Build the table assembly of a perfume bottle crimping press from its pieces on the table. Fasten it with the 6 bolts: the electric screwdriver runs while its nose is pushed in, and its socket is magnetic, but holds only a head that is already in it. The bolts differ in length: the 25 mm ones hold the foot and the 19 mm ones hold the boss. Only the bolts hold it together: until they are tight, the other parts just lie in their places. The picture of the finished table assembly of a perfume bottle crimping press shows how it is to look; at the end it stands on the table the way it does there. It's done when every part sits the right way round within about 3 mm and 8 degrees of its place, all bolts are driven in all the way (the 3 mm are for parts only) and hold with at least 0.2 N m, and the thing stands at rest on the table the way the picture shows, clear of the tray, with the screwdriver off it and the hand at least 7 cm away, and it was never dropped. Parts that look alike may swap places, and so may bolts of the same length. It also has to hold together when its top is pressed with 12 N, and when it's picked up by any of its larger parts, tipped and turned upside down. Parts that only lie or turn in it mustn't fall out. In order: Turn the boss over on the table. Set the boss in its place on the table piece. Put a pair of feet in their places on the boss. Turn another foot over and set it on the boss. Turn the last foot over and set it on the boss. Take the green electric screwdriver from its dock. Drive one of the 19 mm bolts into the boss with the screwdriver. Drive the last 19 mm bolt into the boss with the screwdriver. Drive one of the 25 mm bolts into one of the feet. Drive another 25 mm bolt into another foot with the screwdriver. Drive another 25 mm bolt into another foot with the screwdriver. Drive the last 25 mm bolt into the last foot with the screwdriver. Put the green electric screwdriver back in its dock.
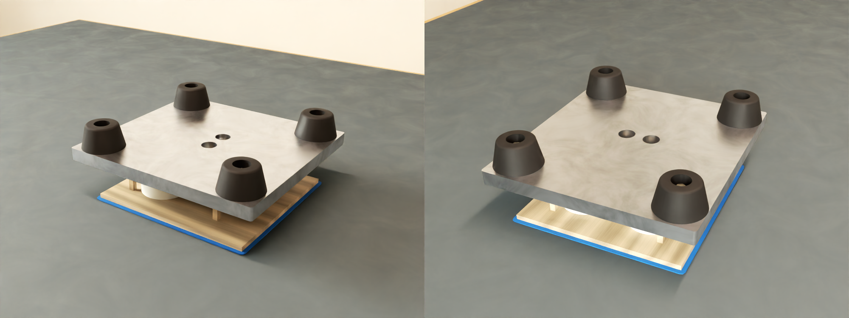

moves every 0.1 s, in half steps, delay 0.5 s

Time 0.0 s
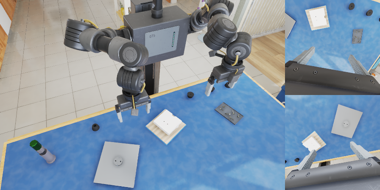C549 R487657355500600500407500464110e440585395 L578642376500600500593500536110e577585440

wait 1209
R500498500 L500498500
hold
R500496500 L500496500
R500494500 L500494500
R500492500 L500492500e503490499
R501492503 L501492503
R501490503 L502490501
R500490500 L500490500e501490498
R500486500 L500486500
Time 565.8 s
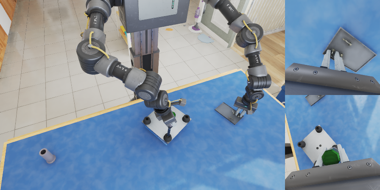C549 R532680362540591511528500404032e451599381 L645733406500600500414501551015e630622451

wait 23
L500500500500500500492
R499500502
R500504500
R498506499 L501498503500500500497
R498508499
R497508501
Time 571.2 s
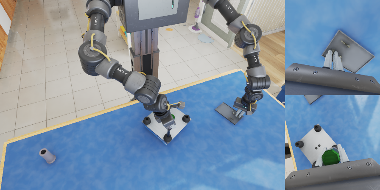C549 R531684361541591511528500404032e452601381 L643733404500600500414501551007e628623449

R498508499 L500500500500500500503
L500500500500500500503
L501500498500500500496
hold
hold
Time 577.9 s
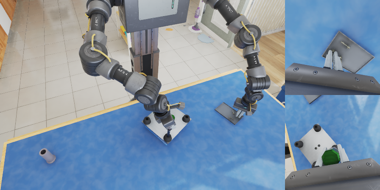C549 R531685361541591511528499404032e452602381 L643733404500600500414501551004e628623449

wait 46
R500506500 L500498500
R499502502 L500490500
R499496502 L498478499
R499488502e496488495 L497466498499500502500
R499476502 L487458499497500505500
R499454502 L471452502490502513500
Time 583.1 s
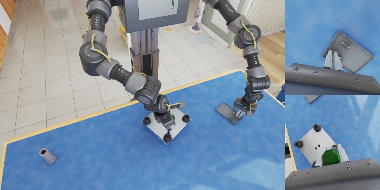C549 R531685361541591511528500404032e452602381 L643733404500600500414501551004e628623449

R502442508 L449452508482506519500e571460557
R509438521 L429454510471508527500
R521440535 L408462507464510535500
R533446547 L395468502458510540500
R543454562 L386470501455510541500
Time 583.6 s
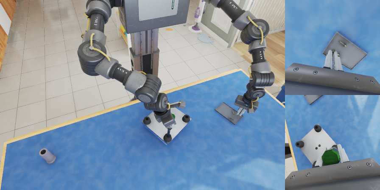C549 R532680361541591511528500404032e451599381 L640725403497600497414499552004e638616453

R549458575e531482499 L387466504455510541500
R553460584 L386462505454510540500
R554458587500500500500 L388460507451510541500
R554462587 L389462508451508541500
R557462581 L393460510450506538500
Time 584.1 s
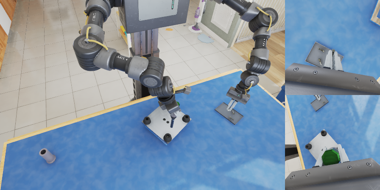C549 R538667371541591511528499404032e452593379 L618715405468589469420492560004e653614474

R560462581 L392460511450504538500
R560462581 L395460511448504537500
R554464578e566476513 L403464511452504535500
R547472567 L415468511458502529500e452568511
R535486551 L434476510468502523500
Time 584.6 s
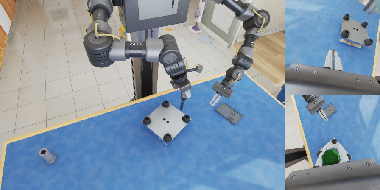C549 R552657392540591511527499404032e464589380 L590705407439555443428492569004e654625489

R525500533 L453480505477500516500
R511520518 L470492504488500509500
R506522506
R502520501 L497498501497500501500
R500516500
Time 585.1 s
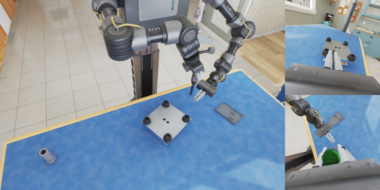C549 R566650410540591511528499404032e480584383 L567696410427511432432499573004e644641494

R500508500
hold
R497498501
hold
hold
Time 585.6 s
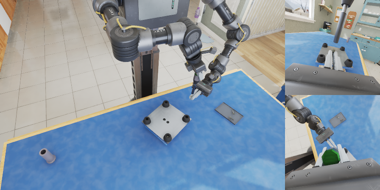C549 R568655411540591511528500404032e482588384 L564695410427506432432500573004e641644495

R500498500
hold
hold
hold
hold
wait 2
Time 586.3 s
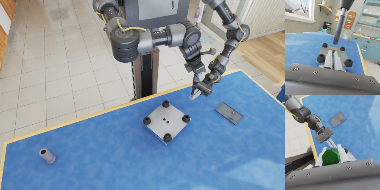C549 R568655411540591511528500404032e482588384 L564695410427506432432500573004e641644495

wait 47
R499500502
R501504503
R501510503
R500514500
R498514499
R498510499
R497508501
R498506503
R498506503
R499506502
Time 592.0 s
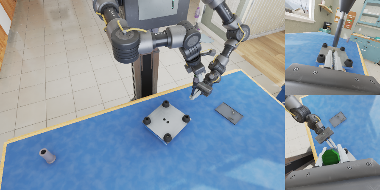C549 R568658412540591511528500404032e482590385 L564695410427506432432500573004e641644495

R498508499
R497510498 L498496499
R497510498
hold
hold
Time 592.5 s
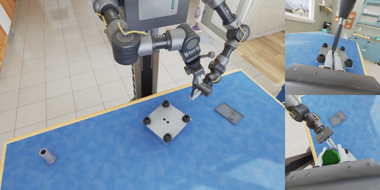C549 R568660412540591511528499404032e482592385 L564695410427507432432500573004e641644495

hold
R499502502
hold
hold
R499498502
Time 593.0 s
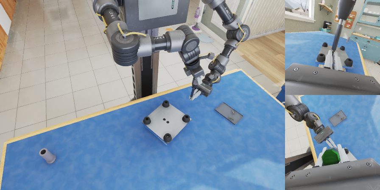C549 R567661411541591511528500404032e482593385 L564695410427507432432500573004e641644495

R499496502
hold
hold
hold
hold
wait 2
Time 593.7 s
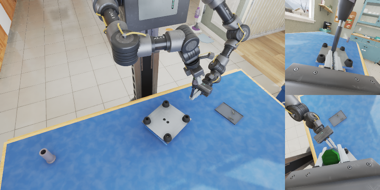C549 R567661412541591511528499404032e482592385 L564695410427506432432501573004e641644495

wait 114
L500500500500500500513
hold
hold
hold
L501500503
L507500508
R497496501 L512498516503500502500
R497492501 L519492527510498506500
R490490497 L520482537522496510500
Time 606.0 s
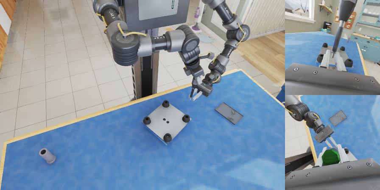C549 R567661412540591512528500404032e482593385 L564695410427506432432500573017e641644495

R475490490 L520472549540494519500
R454494483 L515464555557490529500
R433500473 L511456557573486538500
R415508467 L508456553582480543500
R403510464 L509460544584476542500
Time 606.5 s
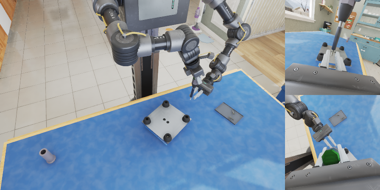C549 R567660411540591511528500404032e481592385 L568693415428509431431492572017e645641500

R397512463 L513468538584472542500
R401512463 L517474531583466541500e531444511
R404512463e397500498 L521482528582460538500
R402510462 L526488522580456537500
R398510461 L529494517578452536500
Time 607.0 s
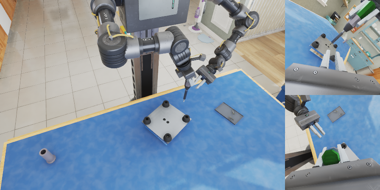C549 R549661405541591511527499404032e463594381 L571684428432531434434434537017e656627511

R396508465 L531498511577448535500
R402510466 L535500507574444531500
R418516471 L538506501574438529500
R440528477 L544510496570434527500
R464536486e467512513 L547516490567432525500
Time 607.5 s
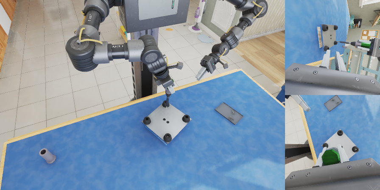C549 R524664396541591511528499404032e436595381 L577679435440555442462417461017e662614513

R481540493 L552522486566428522500
R492534498 L553528480562426520500
R497526501 L556534470560422516500e494494434
R500516500 L558538464556418512500
R500510500 L561542459553414508500
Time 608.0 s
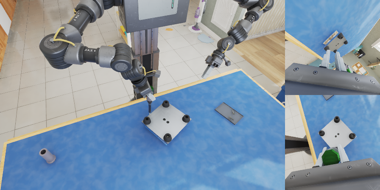C549 R505670389541591511528500404032e417597386 L587681434453575454516456412017e664608507

L561546454550414506500
L563550451545414503500
R500498500 L568554447541412501500
L572560444537412496500e460518417
L573562443532416493500
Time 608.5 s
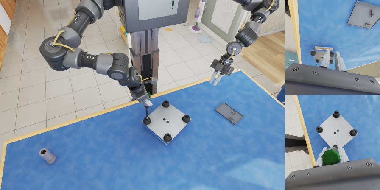C549 R504677389540591511528500404032e417600387 L600689428468589468571500430017e662607492

L571564442528420491500
L566564446522426490500
L557566454519436488500
L545568462515450490500
L532566468509464492500
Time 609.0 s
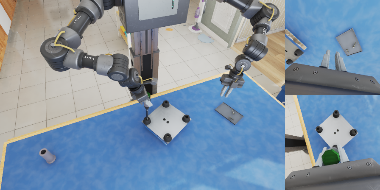C549 R504677389540591511528500404032e417600387 L617702414486598485599515501017e653612472

L516560480503480495500
L507550488500492496500
L502538497
L498524499
hold
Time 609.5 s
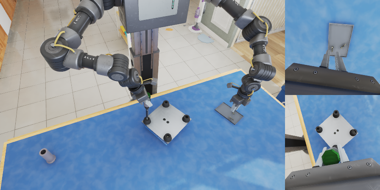C549 R504677389540591511528500404032e417600387 L632719402498600499583502556017e635620454

hold
L500500500
hold
hold
hold
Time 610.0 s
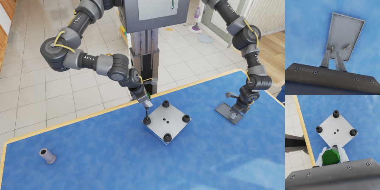C549 R504677389540591511528500404032e417600387 L633729400500600500579500561017e627625450

hold
hold
hold
hold
hold
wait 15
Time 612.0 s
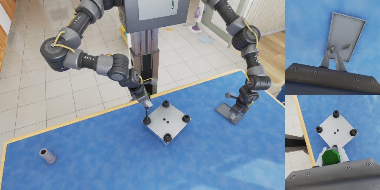C549 R504677389540591511528500404032e417600387 L633729399501600500580500561017e628625450

hold
hold
hold
hold
hold
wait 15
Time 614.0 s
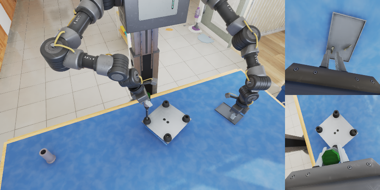C549 R504677389540591511528500404032e417600387 L633729399501600500580500561017e628625450

hold
hold
hold
hold
hold
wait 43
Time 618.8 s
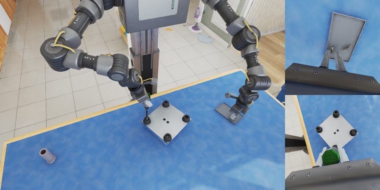C549 R504677389540591511528500404032e417600387 L633729399501600500580500561017e628625450

hold
hold
hold
hold
hold
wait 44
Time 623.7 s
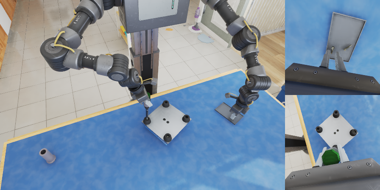C549 R504677389540591511528500404032e417600387 L633729399501600500580500561017e628625450

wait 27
L500504500
R498500499 L500508500500498500493
R498502499 L497514501
L497518501
R499502502 L499518502
R501504503 L500516500
R499504502 L500510500
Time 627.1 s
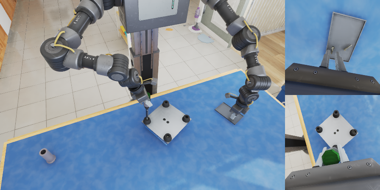C549 R504677389540591511528500404032e417600387 L633729399500600500579500561017e627626449

R500502500 L500506500
R498506499 L498502499
hold
R498506499
hold
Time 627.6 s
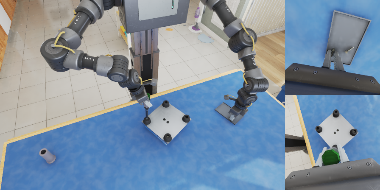C549 R504678389540591511528499404032e417601387 L632733399500600500579500561010e622628448

hold
hold
hold
hold
hold
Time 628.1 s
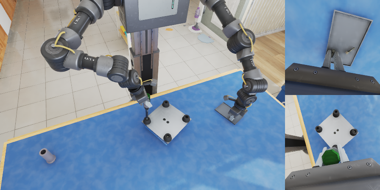C549 R504678389540591511528500404032e417601388 L632734399500600500579500561010e622628447

hold
hold
hold
R500504500
R500502500
R500498500
R500494500
R500494500
R501492498
R501492498
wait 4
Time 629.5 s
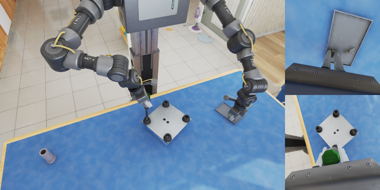C549 R504677389540591511528500404032e417601387 L632734399500600500579500561010e622628448

hold
hold
hold
hold
R499498502
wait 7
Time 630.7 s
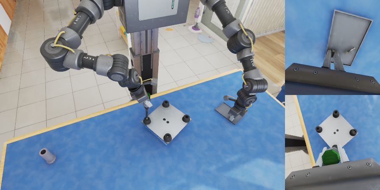C549 R504677389540591511528500404032e417601387 L632734399501600500579500561010e622628448

hold
hold
hold
hold
hold
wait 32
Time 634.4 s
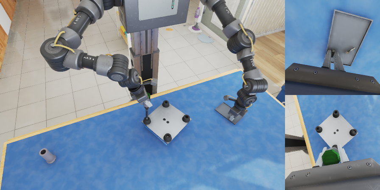C549 R504677389540591511528500404032e417601387 L632734399501600500579500561010e622628448

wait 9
R500498500
R500500500
R500502500
R502502501
R502502501
R499504502
hold
R497504501
R497506501
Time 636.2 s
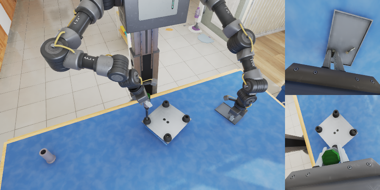C549 R504678389540591511528500404032e417601387 L632734399501600500579500561010e622628448

hold
hold
hold
hold
hold
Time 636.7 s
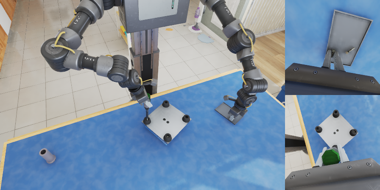C549 R504678389541591511528499404032e417601388 L632734399500600500579500561010e622628448

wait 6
R498502499
R498498499
R498494499
R500492500
R500490500
R502492501
hold
hold
hold
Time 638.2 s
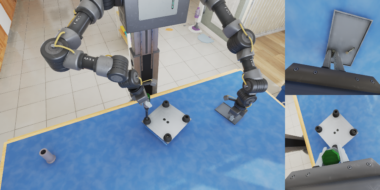C549 R504678388540591511528500404032e417601388 L632734399500600500579500561010e622628448

hold
hold
hold
hold
hold
hold
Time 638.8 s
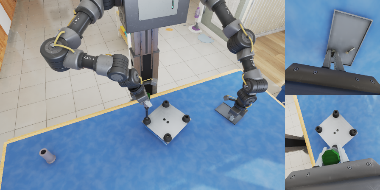C549 R504677388540591511528500404032e417601387 L632734399501600500579500561010e622628448

hold
hold
hold
hold
hold
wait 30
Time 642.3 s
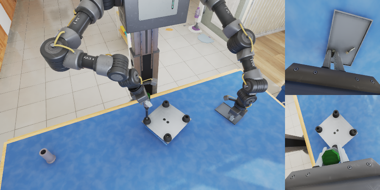C549 R504677388540591511528500404032e417601387 L632734399501600500579500561010e622628448

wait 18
R499500502
R501500503
R502502501
R500502500
R498502499
R497504501
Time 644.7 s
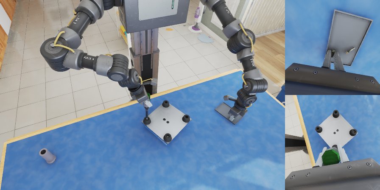C549 R504677389540591511528500404032e417601387 L632734399500600500579500561010e622628448

R499504502
R499504502
R500504500
R498504499
R498504499
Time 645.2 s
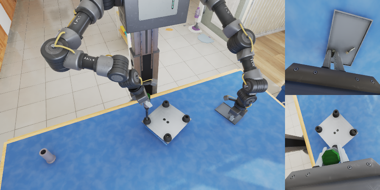C549 R504678389540591511528500404032e417601388 L632734399500600500579500561010e622628448

hold
R502500501
R503498502
R502496504
R500496504
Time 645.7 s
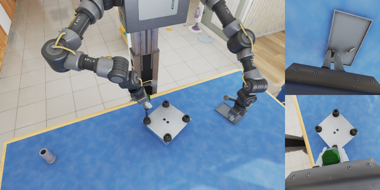C549 R504680388540591511528500404032e417602388 L632734399500600500579500561010e622628448

hold
R497498501
hold
R498498499
R499498497
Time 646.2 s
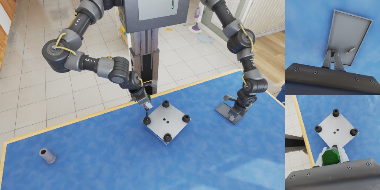C549 R504680389540591511528499404032e417602388 L632734399500600500579500561010e622628448

hold
R500496500
R501496503
hold
hold
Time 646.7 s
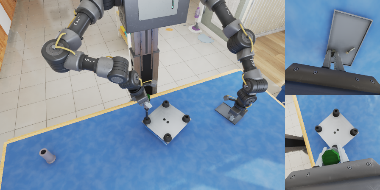C549 R504680389540591511528500404032e417602388 L632734399500600500579500561010e622628448

hold
hold
hold
hold
hold
hold
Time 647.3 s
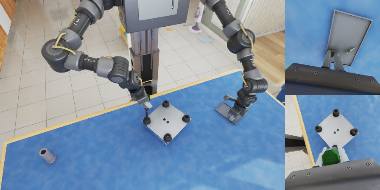C549 R504680389540591511528500404032e417602388 L632734399500600500579500561010e622628448

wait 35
R500500500 L500500500500500500503
R500502500 L500500500500500500503
R500504500e503496499 L500500500499500502495
R500506500
R500508500
R499508502
R500508500
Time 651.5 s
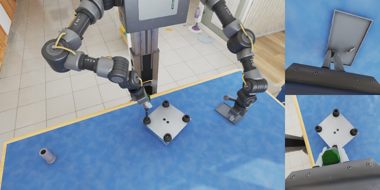C549 R504680389540591511528500404032e417603388 L632734399500600500579500561013e621628447

R500508500 L499500502
R500508500 L498500503
R501510498 L498500503
R501510498 L498500503500500500504
L498500499500500500504
